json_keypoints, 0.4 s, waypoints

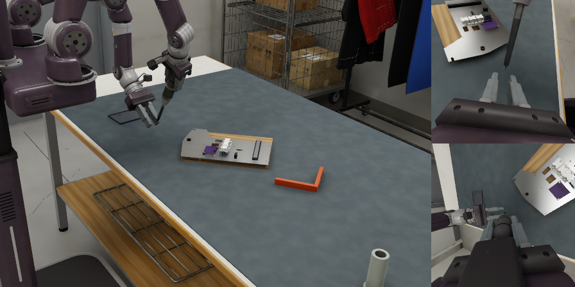R 431 -106 248, 19 49 -85, 20 -87 -46, 36. L 410 5 69, 9 -74 -67, -99 -12 0, 24. Base. Camera -430 -1482 845, 54 71 -45, 80 -59 2
{"right": {"points": [408.3, -164.9, 350.2, 425.3, -81.8, 260.8, 436.3, -130.4, 235.2]}, "left": {"points": [399.2, 94.3, 148.9, 387.7, 2.7, 69.1, 431.5, 8.0, 68.9]}, "base": [0.0, 0.0, 0.000]}

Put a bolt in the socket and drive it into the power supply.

{"right": {"points": [434.9, -192.9, 367.1, 454.8, -121.2, 270.1, 462.0, -162.9, 251.8]}, "left": {"points": [409.9, 131.7, 166.8, 398.2, 55.1, 72.6, 440.2, 47.8, 83.5]}, "base": [0.0, -0.1, 0.000]}
